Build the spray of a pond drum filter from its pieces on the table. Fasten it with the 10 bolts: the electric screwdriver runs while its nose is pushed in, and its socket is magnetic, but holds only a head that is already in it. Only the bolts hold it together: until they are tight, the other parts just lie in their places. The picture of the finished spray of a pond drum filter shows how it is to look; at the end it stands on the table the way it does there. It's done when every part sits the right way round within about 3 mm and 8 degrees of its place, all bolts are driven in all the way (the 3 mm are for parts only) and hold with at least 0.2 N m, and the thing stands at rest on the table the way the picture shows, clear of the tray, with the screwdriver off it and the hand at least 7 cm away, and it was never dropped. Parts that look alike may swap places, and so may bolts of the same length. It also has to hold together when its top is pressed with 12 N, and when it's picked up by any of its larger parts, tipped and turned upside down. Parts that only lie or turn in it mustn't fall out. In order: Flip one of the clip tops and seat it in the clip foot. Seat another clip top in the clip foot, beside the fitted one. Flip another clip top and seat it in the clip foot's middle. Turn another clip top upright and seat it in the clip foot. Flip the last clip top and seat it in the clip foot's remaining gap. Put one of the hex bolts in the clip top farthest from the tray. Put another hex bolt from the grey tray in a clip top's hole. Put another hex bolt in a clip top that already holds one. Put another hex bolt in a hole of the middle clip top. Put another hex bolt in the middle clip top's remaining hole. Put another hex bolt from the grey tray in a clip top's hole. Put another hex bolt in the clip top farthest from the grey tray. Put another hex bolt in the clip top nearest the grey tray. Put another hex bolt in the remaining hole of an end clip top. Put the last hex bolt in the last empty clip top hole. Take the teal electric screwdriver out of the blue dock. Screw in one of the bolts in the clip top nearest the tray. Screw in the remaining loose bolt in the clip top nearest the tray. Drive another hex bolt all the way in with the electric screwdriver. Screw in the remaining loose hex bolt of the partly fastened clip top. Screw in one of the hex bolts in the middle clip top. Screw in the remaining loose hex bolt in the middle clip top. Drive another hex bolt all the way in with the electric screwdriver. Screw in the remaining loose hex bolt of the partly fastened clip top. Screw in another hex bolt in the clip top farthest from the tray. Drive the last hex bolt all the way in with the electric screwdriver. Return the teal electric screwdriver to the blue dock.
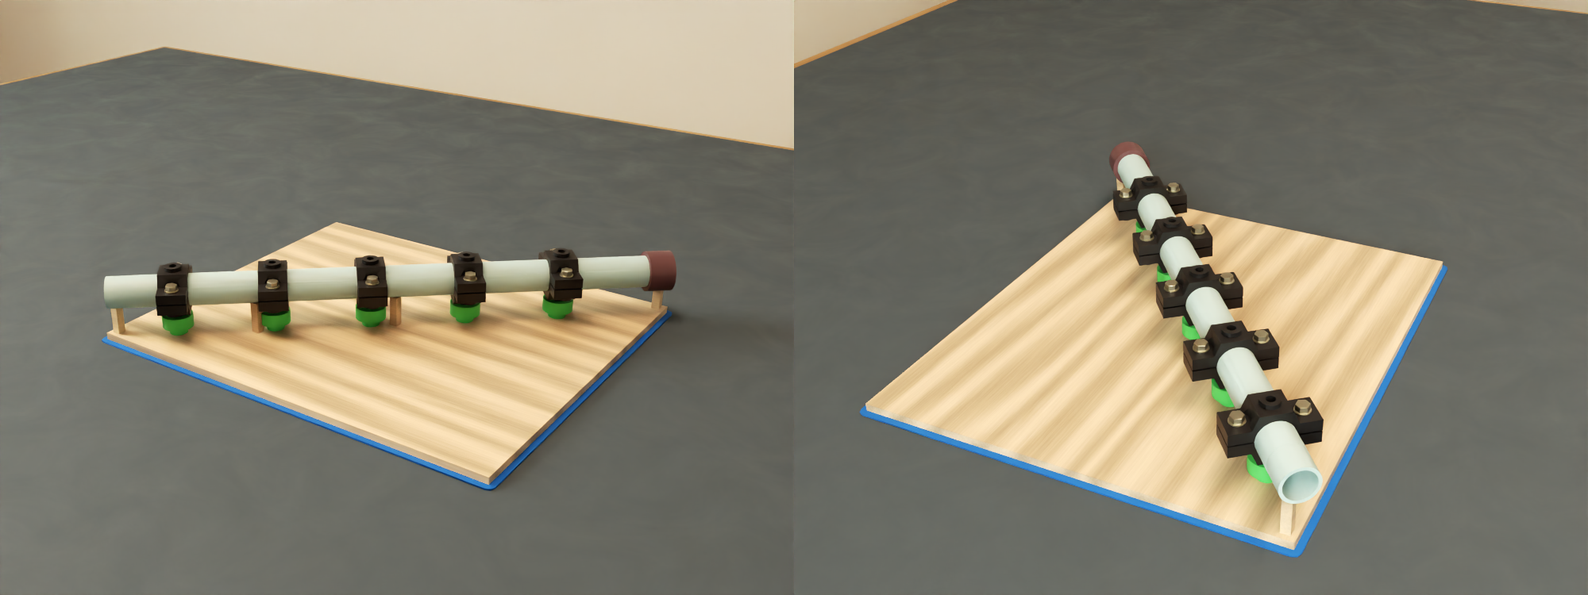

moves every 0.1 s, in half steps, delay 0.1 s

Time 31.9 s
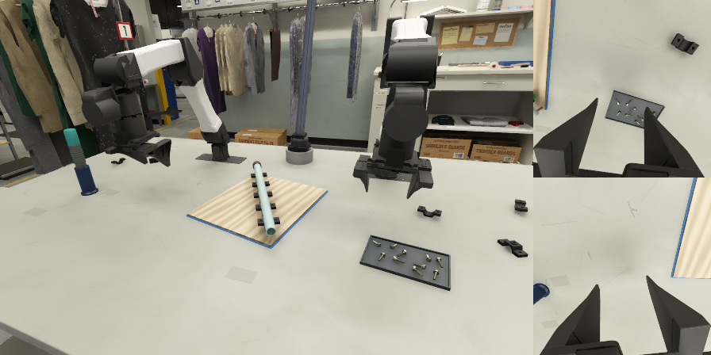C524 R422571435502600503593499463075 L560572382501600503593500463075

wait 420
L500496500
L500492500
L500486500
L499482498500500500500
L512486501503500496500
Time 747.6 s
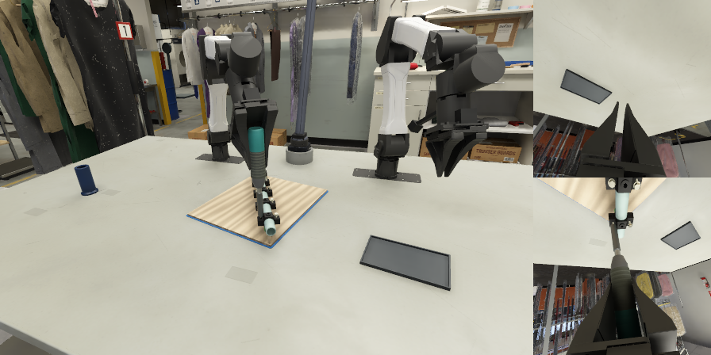C524 R496552384524565428595498530030 L591568389501592462600498498012

hold
hold
hold
hold
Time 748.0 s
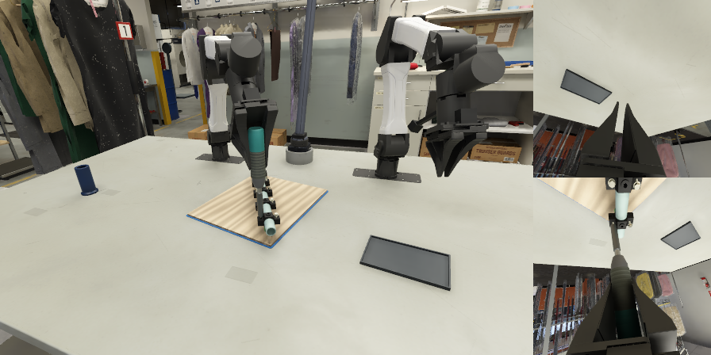C524 R496552384524565428595498530030 L591568389501592462600498498012

hold
hold
hold
hold
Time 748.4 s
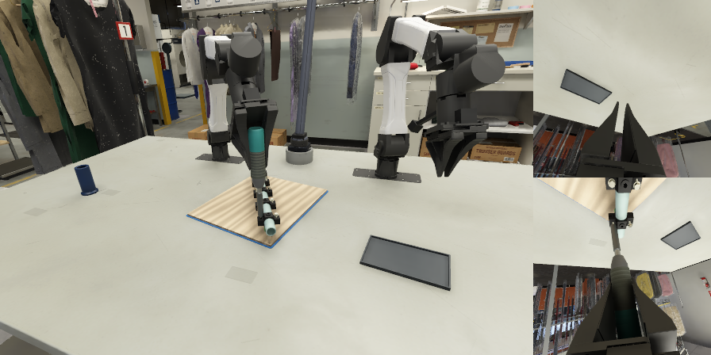C524 R496552384524565428595498530030 L591568389501592462600498498012

R507460486
R505456487
hold
hold
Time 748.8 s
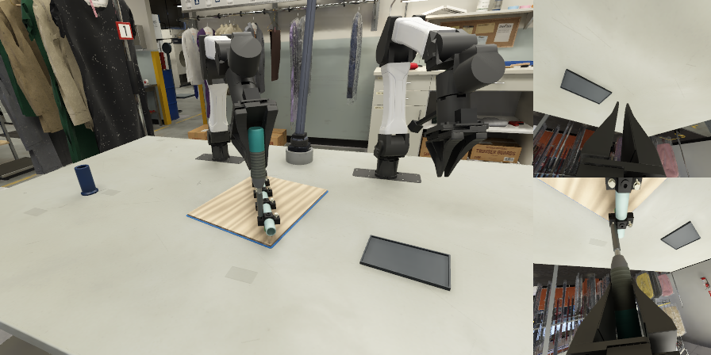C524 R496552384524565428595498530030 L591568389501592462600498498012

R509460487
R507462486
hold
R507464486
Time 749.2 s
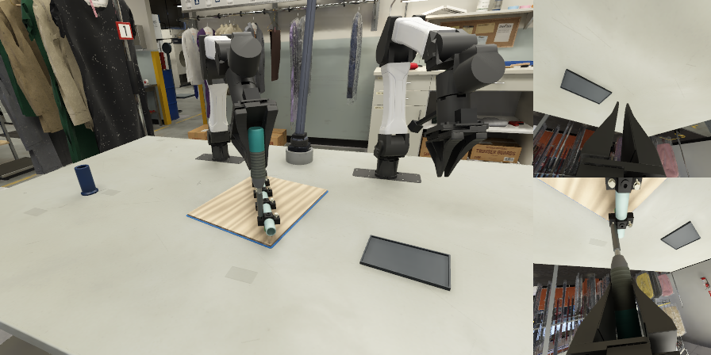C524 R496552384524565428595498530030 L591568389501592462600498498012

hold
hold
hold
hold
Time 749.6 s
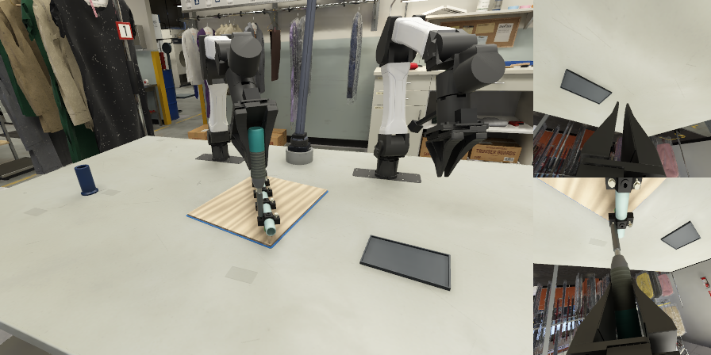C524 R496552384524565428595498530030 L591568389501592462600498498012

hold
hold
hold
hold
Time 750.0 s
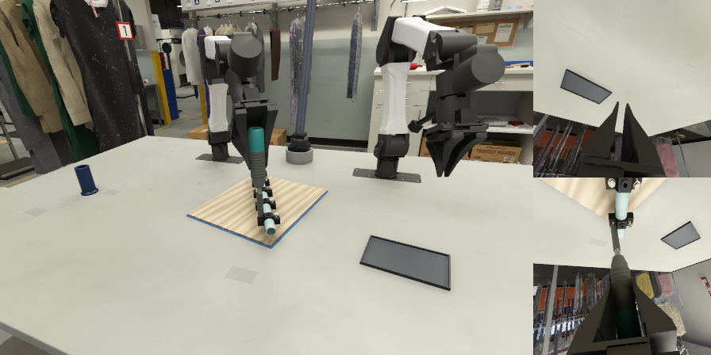C524 R496552384524565428595498530030 L591568389501592462600498498012

hold
hold
hold
hold
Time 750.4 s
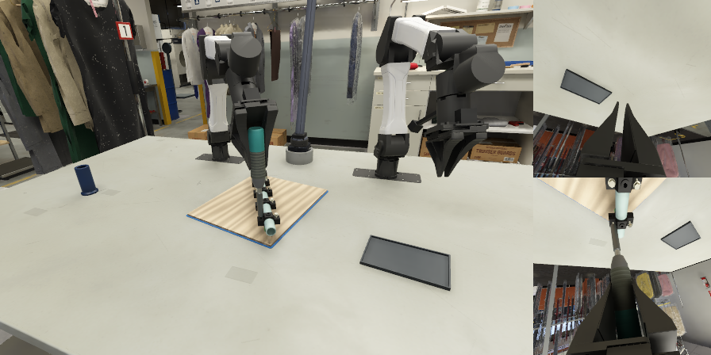C524 R496552384524565428595498530030 L591568389501592462600498498012

hold
hold
hold
hold
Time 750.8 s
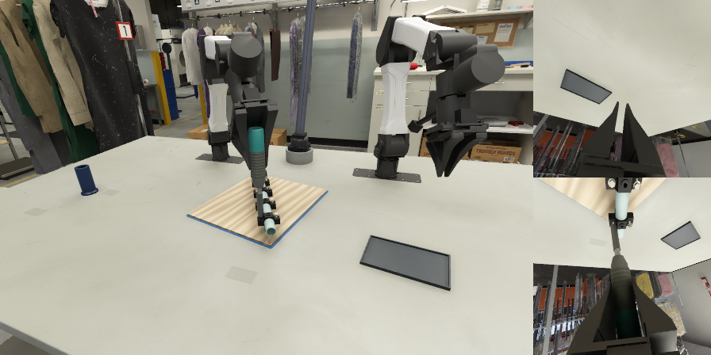C524 R496552384524565428595498530030 L591568389501592462600498498012

hold
hold
hold
hold
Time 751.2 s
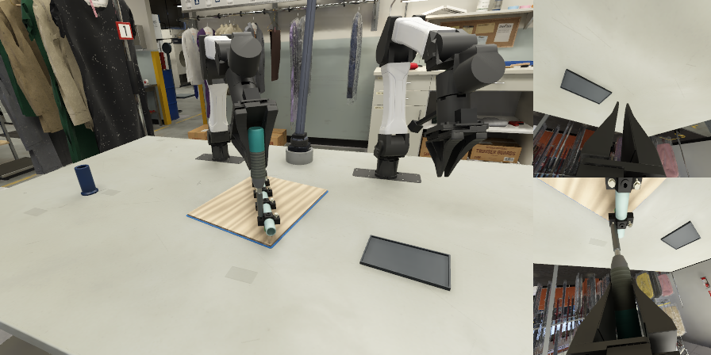C524 R496552384524565428595498530030 L591568389501592462600498498012

hold
hold
hold
hold
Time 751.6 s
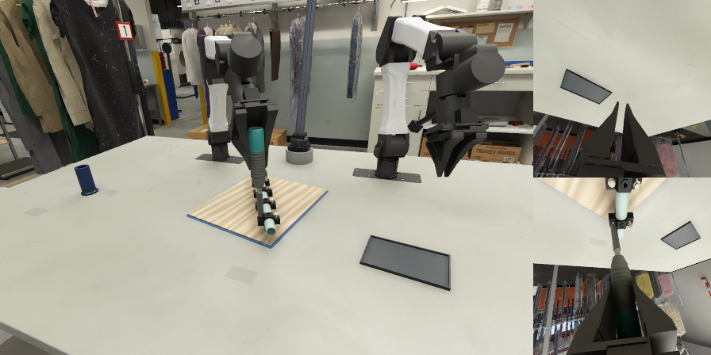C524 R496552384524565428595498530030 L591568389501592462600498498012

hold
hold
hold
hold
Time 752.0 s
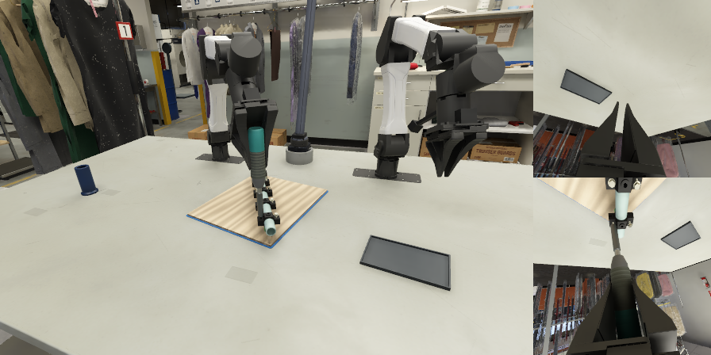C524 R496552384524565428595498530030 L591568389501592462600498498012

hold
hold
hold
hold
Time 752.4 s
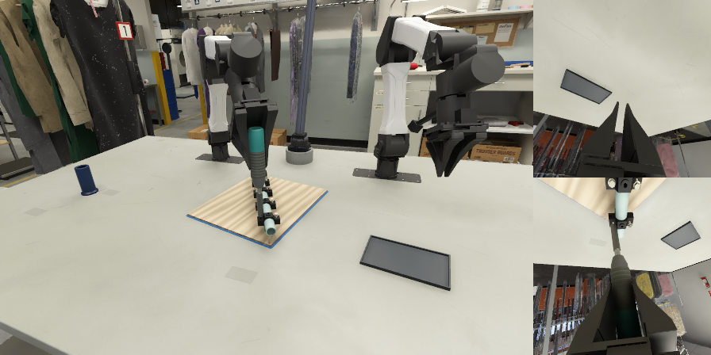C524 R496552384524565428595498530030 L591568389501592462600498498012

hold
hold
hold
hold
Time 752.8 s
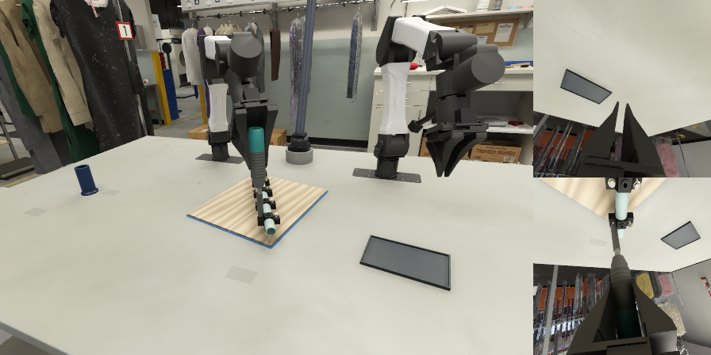C524 R496552384524565428595498530030 L591568389501592462600498498012

hold
hold
hold
hold
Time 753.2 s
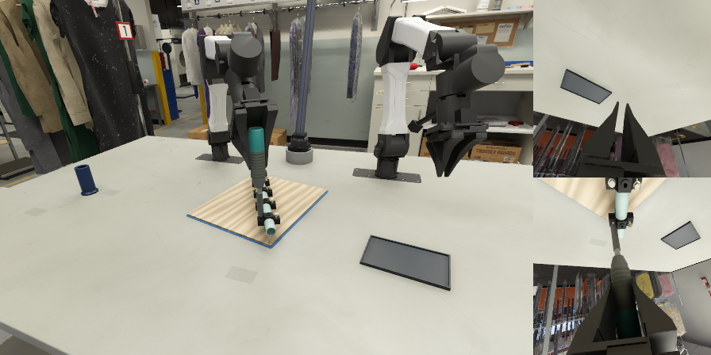C524 R496552384524565428595498530030 L591568389501592462600498498012

hold
hold
hold
hold
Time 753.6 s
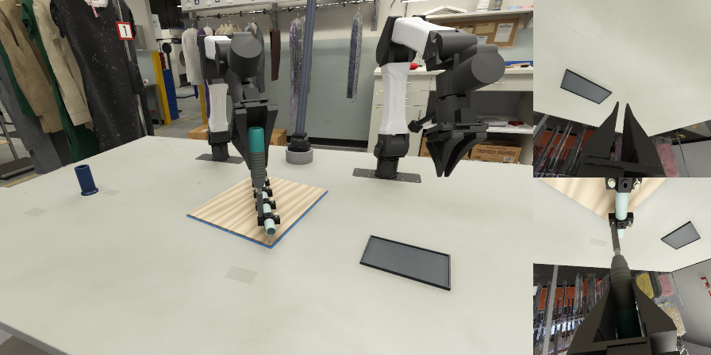C524 R496552384524565428595498530030 L591568389501592462600498498012

hold
hold
hold
hold
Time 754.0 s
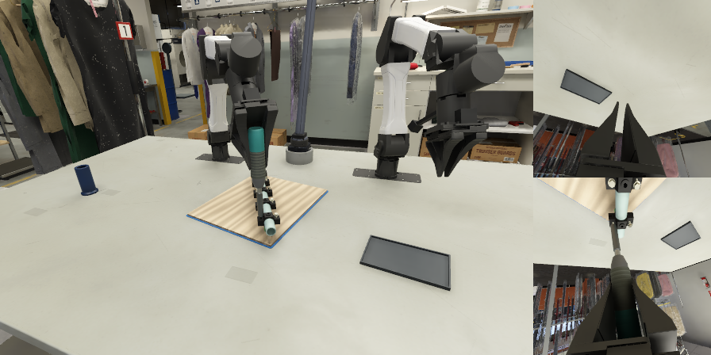C524 R496552384524565428595498530030 L591568389501592462600498498012

hold
hold
hold
hold
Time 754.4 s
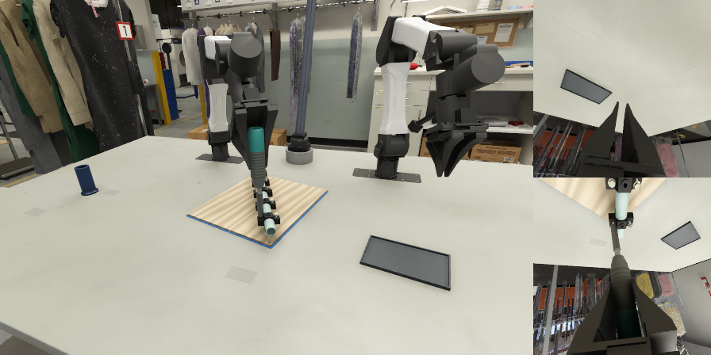C524 R496552384524565428595498530030 L591568389501592462600498498012

hold
hold
hold
hold
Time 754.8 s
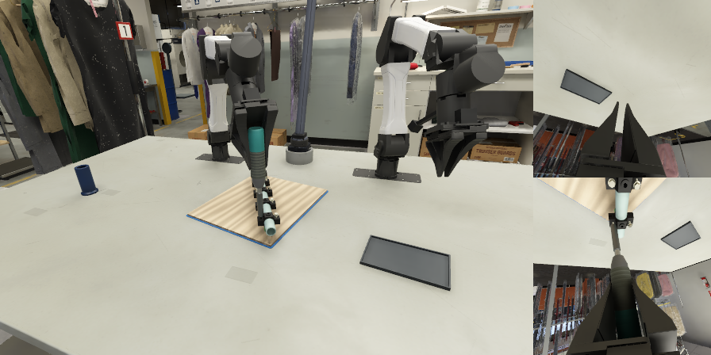C524 R496552384524565428595498530030 L591568389501592462600498498012

hold
hold
hold
hold
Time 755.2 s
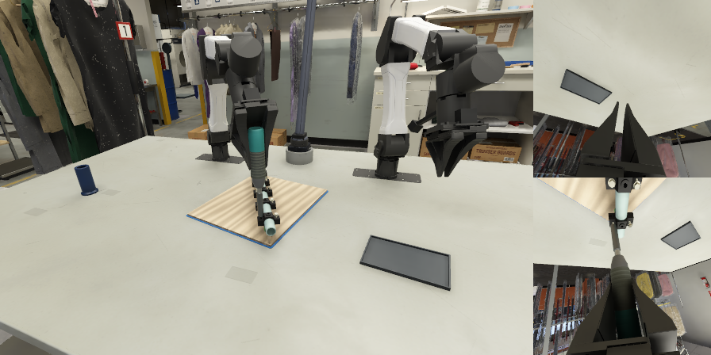C524 R496552384524565428595498530030 L591568389501592462600498498012

hold
hold
hold
hold
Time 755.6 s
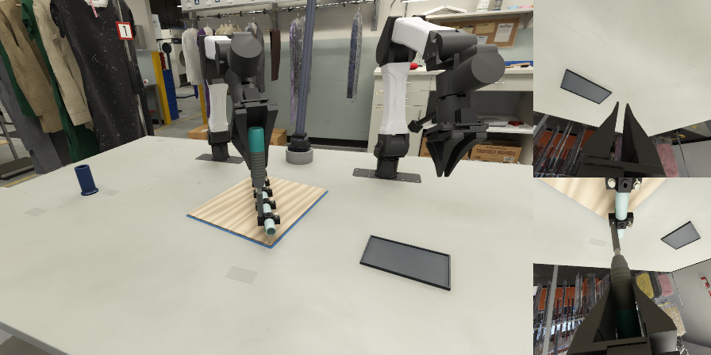C524 R496552384524565428595498530030 L591568389501592462600498498012

hold
hold
hold
hold
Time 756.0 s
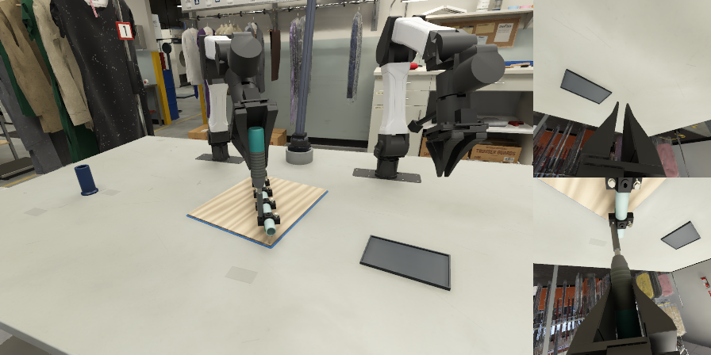C524 R496552384524565428595498530030 L591568389501592462600498498012

hold
hold
hold
hold
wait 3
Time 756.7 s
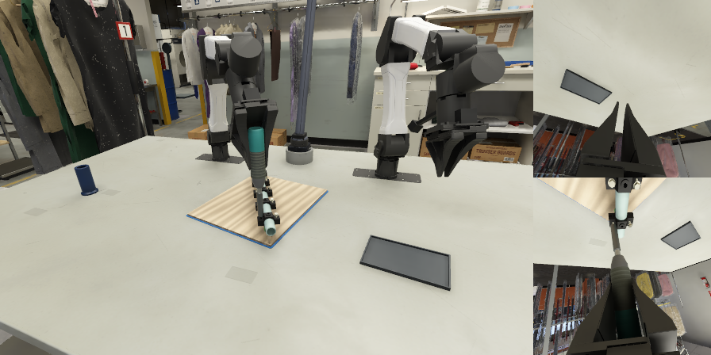C524 R496552384524565428595498530030 L591568389501592462600498498012

hold
hold
hold
hold
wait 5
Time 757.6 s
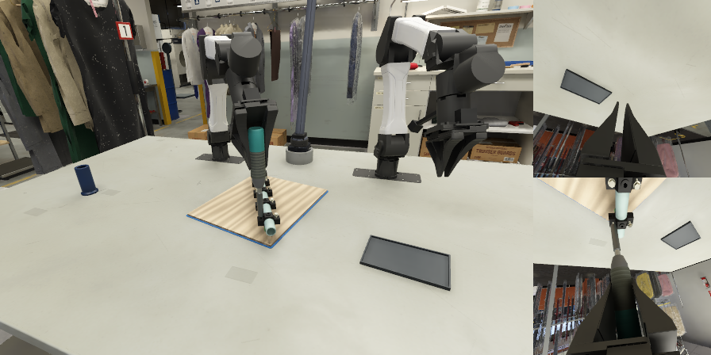C524 R496552384524565428595498530030 L591568389501592462600498498012

hold
hold
hold
hold
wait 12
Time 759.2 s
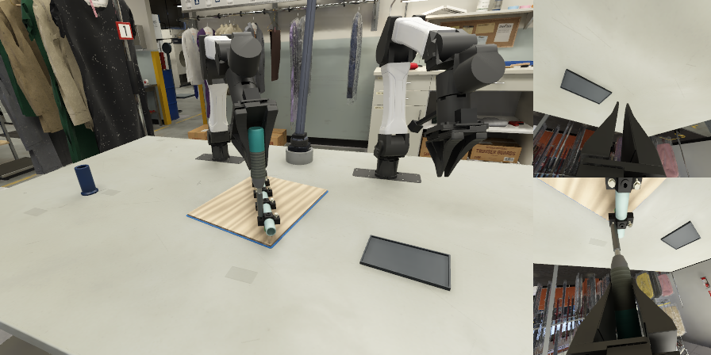C524 R496552384524565428595498530030 L591568389501592462600498498012

hold
hold
hold
hold
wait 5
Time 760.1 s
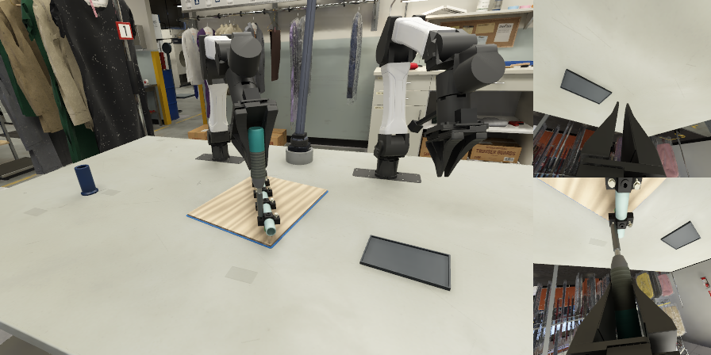C524 R496552384524565428595498530030 L591568389501592462600498498012

hold
hold
R506460484
R505458482
R508454483
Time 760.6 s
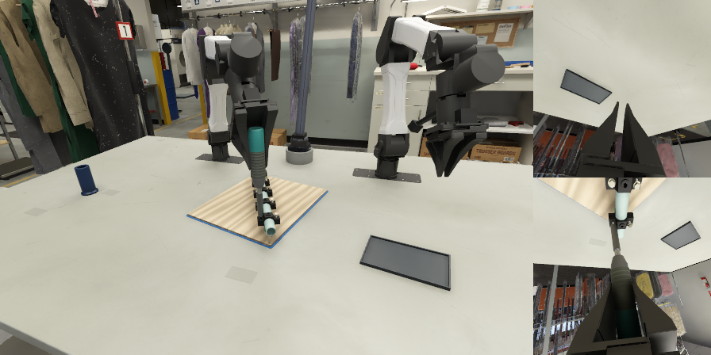C524 R496552383524565428595498530030 L591568389501592462600498498012

R508452483
R507454486
hold
hold
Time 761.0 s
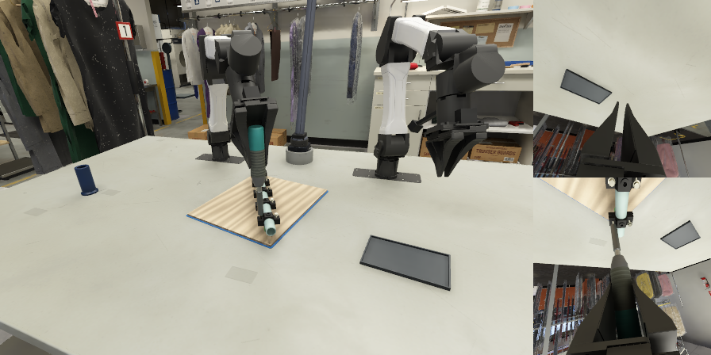C524 R496551384524565428595498530030 L591568389501592462600498498012

R505462487
hold
hold
hold
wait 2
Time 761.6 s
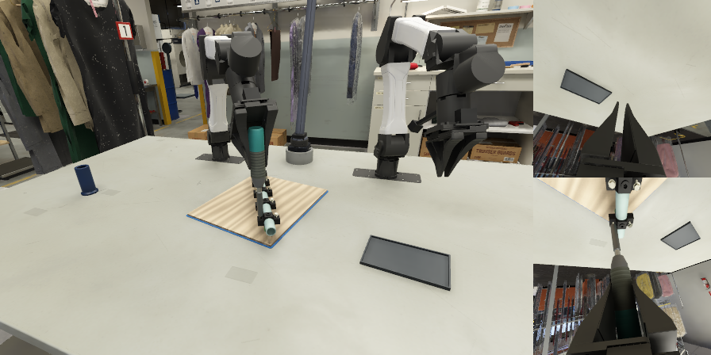C524 R496552384524566428595498530030 L591568389501592462600498498012

hold
hold
hold
hold
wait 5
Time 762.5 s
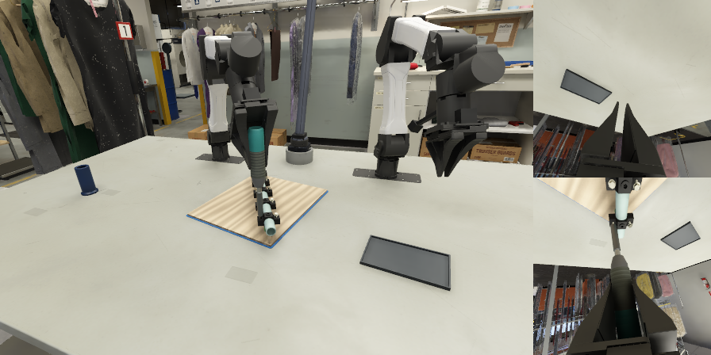C524 R496552384524566428595498530030 L591568389501592462600498498012

hold
hold
hold
hold
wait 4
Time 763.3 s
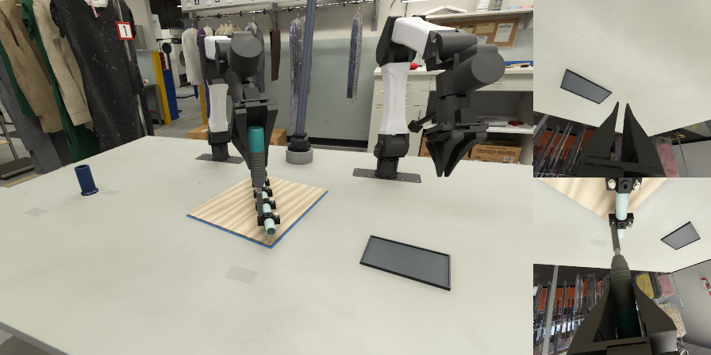C524 R496552384524566428595498530030 L591568389501592462600498498012

hold
hold
hold
hold
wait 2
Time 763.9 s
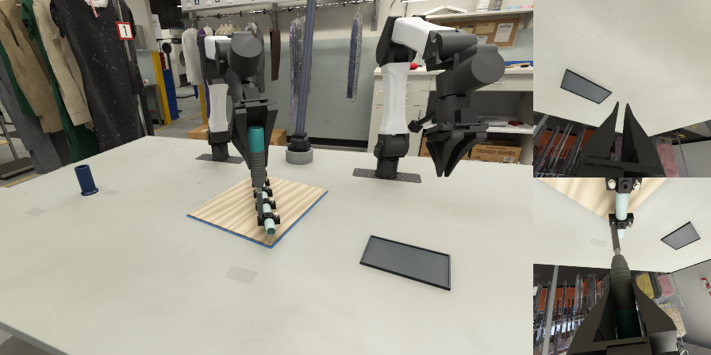C524 R496552384524566428595498530030 L591568389501592462600498498012

hold
hold
hold
hold
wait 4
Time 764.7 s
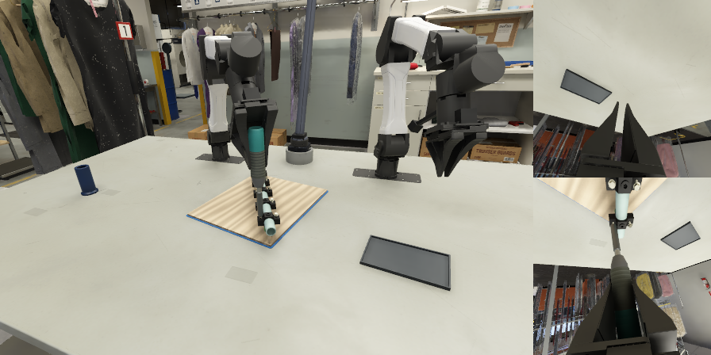C524 R496552384524566428595498530030 L591568389501592462600498498012

hold
hold
hold
hold
hold
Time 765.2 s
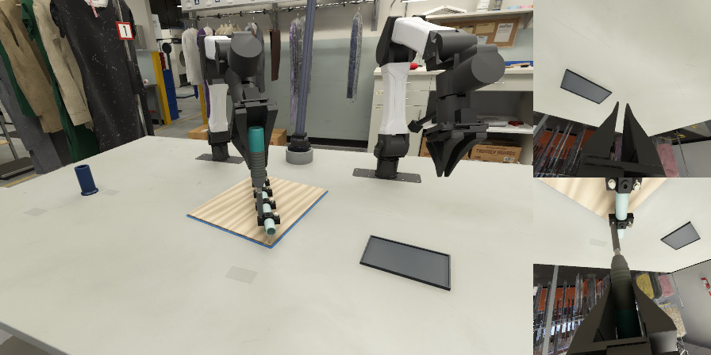C524 R496552384524566428595498530030 L591568389501592462600498498012

hold
hold
hold
hold
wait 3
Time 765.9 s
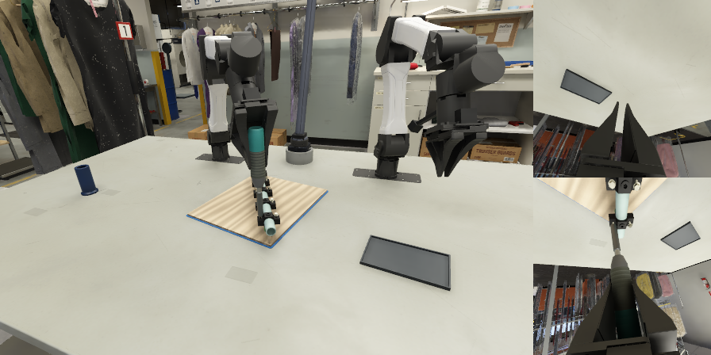C524 R496552384524566428595498530030 L591568389501592462600498498012

hold
hold
hold
hold
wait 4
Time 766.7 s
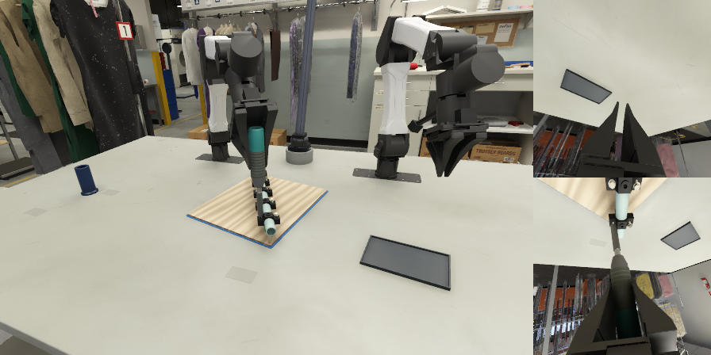C524 R496552384524566428595498530030 L591568389501592462600498498012

hold
hold
hold
hold
hold
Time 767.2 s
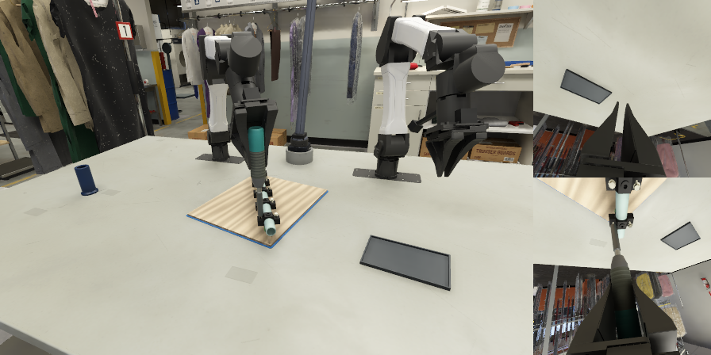C524 R496552384524566428595498530030 L591568389501592462600498498012

hold
hold
hold
hold
hold
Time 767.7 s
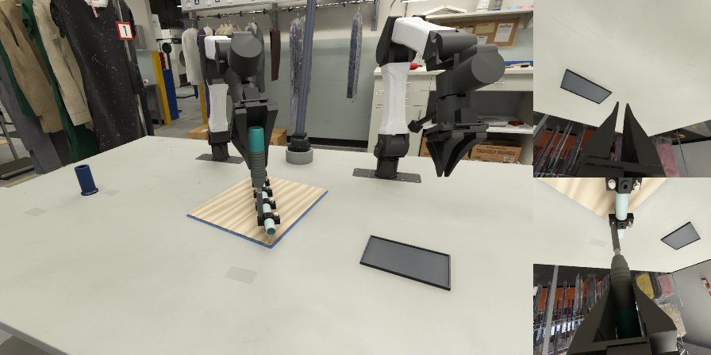C524 R496552384524566428595498530030 L591568389501592462600498498012

hold
R504458485
R503460483
hold
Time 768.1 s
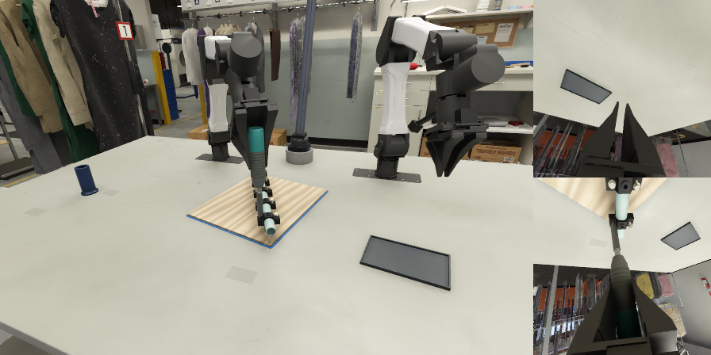C524 R495552384524566428595498530030 L591568389501592462600498498012

R505458482
hold
hold
hold
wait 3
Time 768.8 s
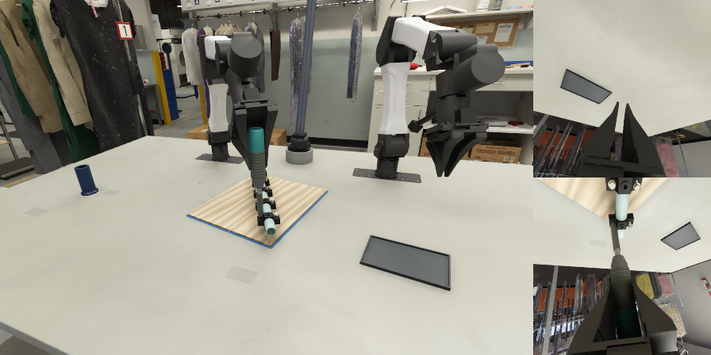C524 R496552384524566428595498530030 L591568389501592462600498498012

hold
hold
hold
hold
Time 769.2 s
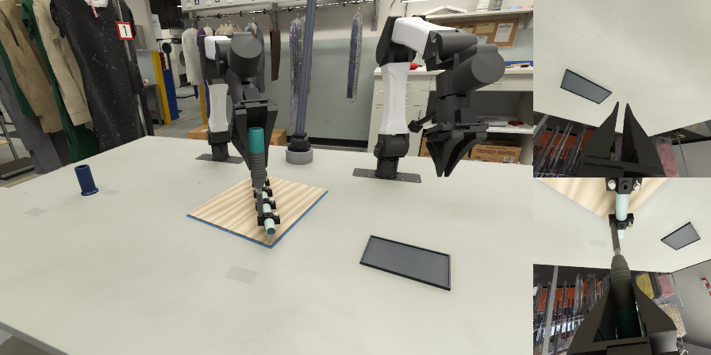C524 R496552384524566428595498530030 L591568389501592462600498498012

hold
hold
hold
hold
hold
